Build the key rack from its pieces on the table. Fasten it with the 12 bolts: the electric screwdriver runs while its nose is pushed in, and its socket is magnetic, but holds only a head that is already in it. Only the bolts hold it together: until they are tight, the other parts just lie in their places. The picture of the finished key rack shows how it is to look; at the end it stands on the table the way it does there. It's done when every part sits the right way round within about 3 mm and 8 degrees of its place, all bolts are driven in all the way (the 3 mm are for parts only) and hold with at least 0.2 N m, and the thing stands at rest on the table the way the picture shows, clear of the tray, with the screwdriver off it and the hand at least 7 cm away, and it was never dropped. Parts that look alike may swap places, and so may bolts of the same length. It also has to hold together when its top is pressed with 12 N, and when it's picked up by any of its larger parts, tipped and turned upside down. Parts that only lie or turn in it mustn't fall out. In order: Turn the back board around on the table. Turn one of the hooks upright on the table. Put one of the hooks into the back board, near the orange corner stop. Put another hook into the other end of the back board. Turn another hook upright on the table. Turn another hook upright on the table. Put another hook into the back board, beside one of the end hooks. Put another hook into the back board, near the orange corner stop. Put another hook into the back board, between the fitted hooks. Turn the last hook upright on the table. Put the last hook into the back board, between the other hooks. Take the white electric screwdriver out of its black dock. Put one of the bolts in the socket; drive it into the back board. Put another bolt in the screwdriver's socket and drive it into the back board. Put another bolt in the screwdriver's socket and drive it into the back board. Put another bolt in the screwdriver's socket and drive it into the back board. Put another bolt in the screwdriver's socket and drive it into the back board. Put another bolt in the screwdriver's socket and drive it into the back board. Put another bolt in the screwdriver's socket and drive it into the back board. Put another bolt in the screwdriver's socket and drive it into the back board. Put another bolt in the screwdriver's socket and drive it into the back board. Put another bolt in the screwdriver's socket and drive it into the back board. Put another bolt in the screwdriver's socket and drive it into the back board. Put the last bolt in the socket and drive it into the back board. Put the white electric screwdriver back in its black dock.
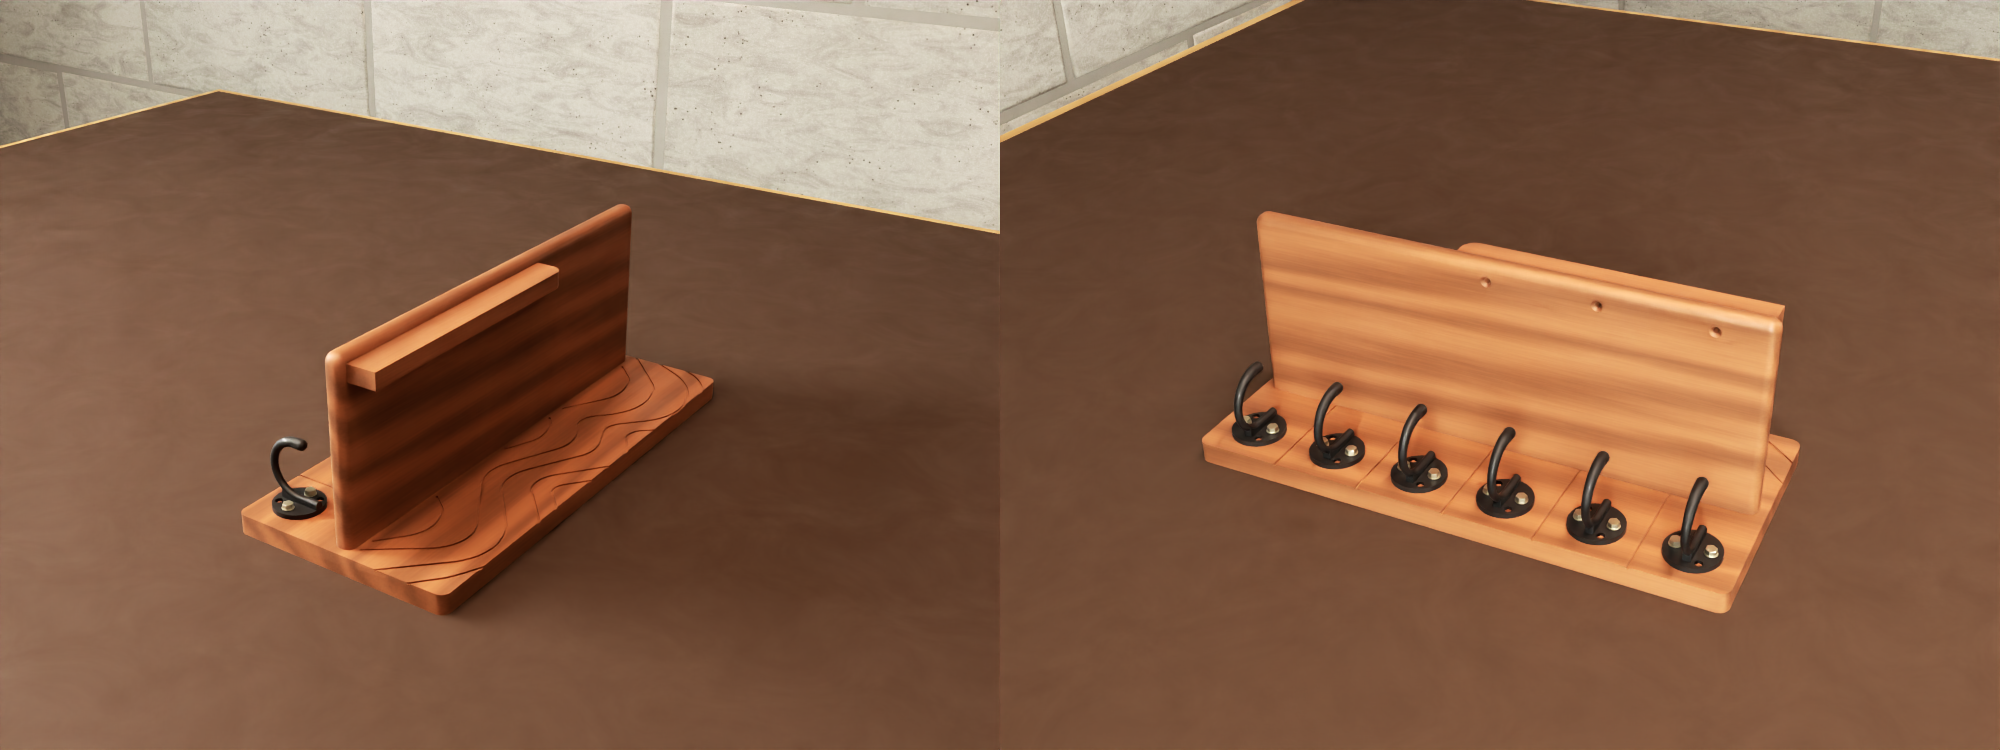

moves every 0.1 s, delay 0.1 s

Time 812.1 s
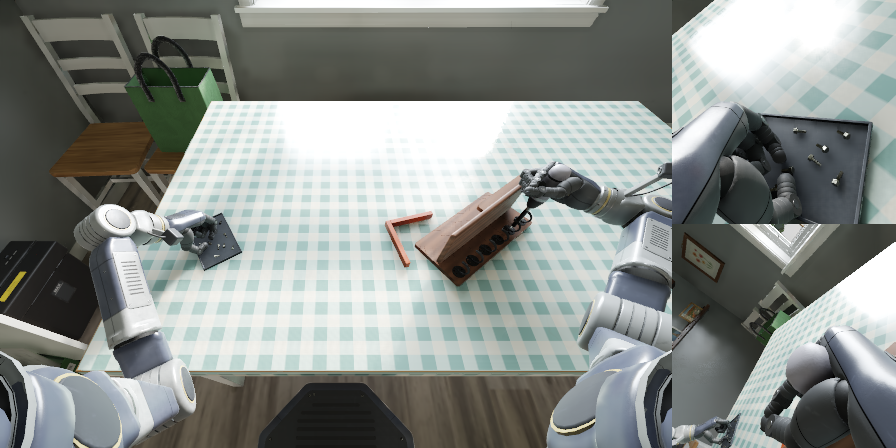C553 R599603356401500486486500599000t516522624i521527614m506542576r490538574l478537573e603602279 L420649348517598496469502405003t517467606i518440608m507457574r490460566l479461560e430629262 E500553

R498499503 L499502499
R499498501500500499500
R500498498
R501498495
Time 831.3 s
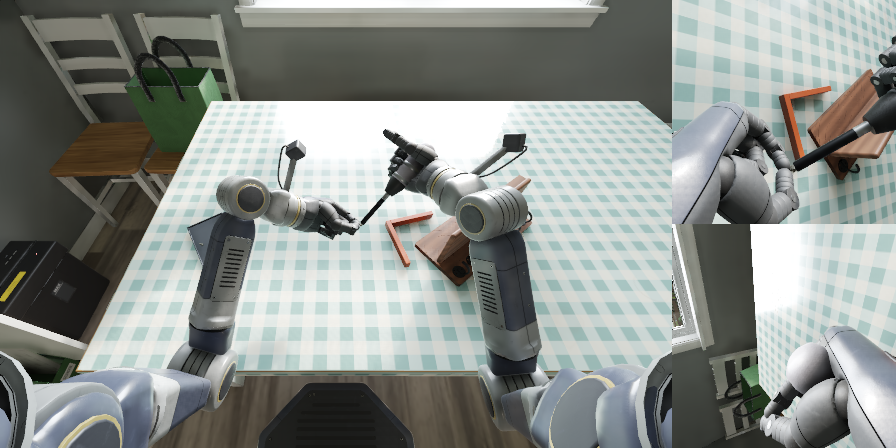C553 R527582364427479565531575559000t516521624i521527614m506542576r490538574l478537573e571628263 L513613333588535467493440420000t517462606i519449608m507456566r490458559l479459553e445629271 E500553

R499500499
hold
R499499499499500500500
R498498498e504499502
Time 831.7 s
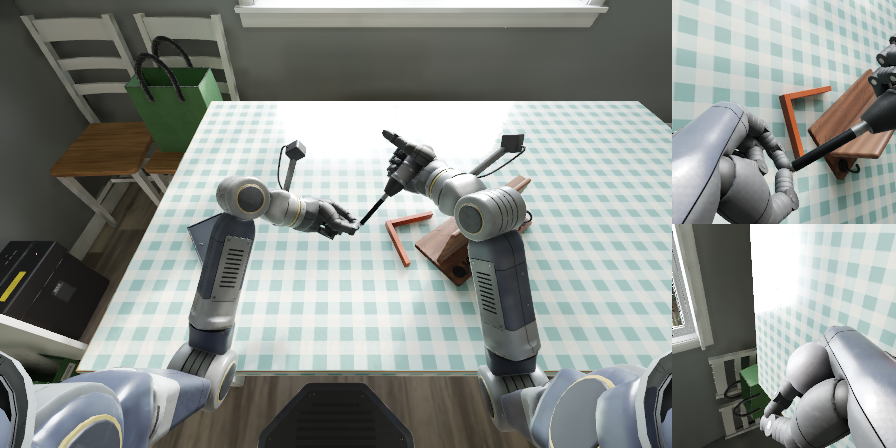C553 R527583365427479565530575559000t516521624i521527614m506542576r490538574l478537573e571629263 L513613333588535467493440420000t517462606i519449608m507456567r490458559l479459553e445629271 E500553

hold
R499498497
R500499498
R501500499
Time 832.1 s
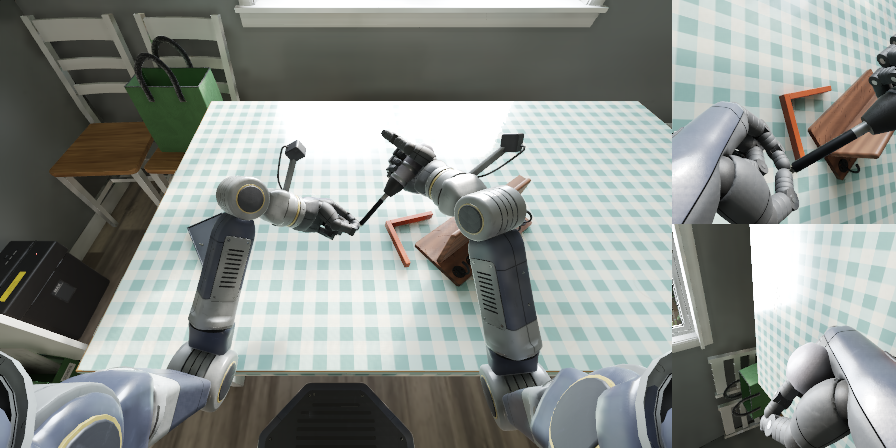C553 R527583364427479565530575559000t516521624i521527614m506542576r490538574l478537573e572628263 L512613333588535466493440420000t517462606i519449608m507456567r490458559l479459553e445629271 E500553

R500501500 L500499500
R499500500
Lt501498499
R498498498
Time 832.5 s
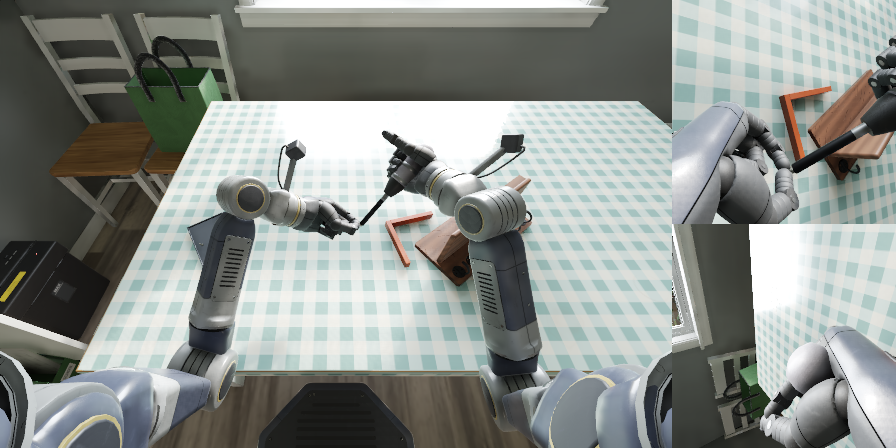C553 R527583365427479565530575558000t516521624i521527614m506542576r490538574l478537573e572628263 L512613333588535467493440420000t517462606i519449608m507456567r490458559l479459553e445629271 E500553

hold
R499499498
R499500498
hold
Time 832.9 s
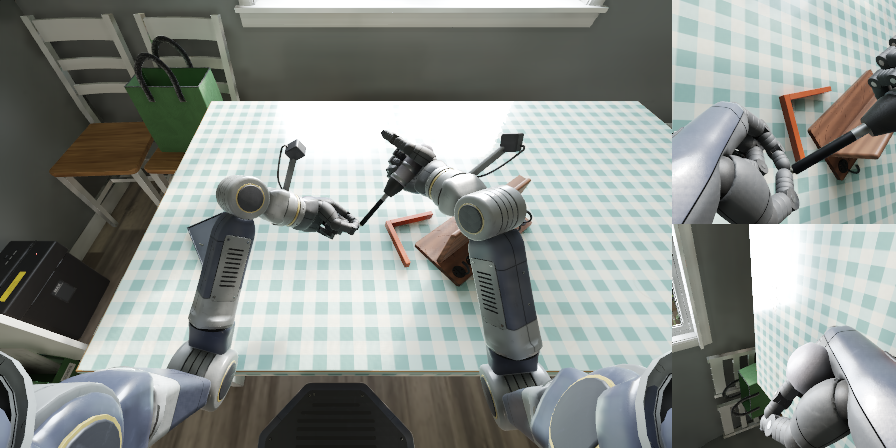C553 R527583364427479565530575558000t516521624i521527614m506542576r490538574l478537573e572628263 L512613333588535467493440420000t517462606i519449608m507456566r490458559l479459553e445629271 E500553

Lt501497498
hold
R500499499
R501498499
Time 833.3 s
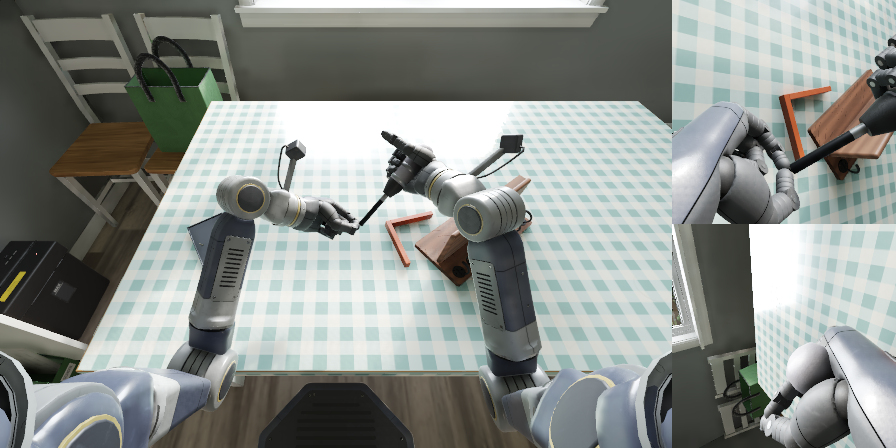C553 R526583364427479565530575559000t516521624i521527614m506542576r490538574l478537573e572628263 L513613333588535467493440420000t518462606i519449608m507456566r490458559l479459553e445629271 E500553

R502497500i503485486
R502497500
R502498500
Ri504484485
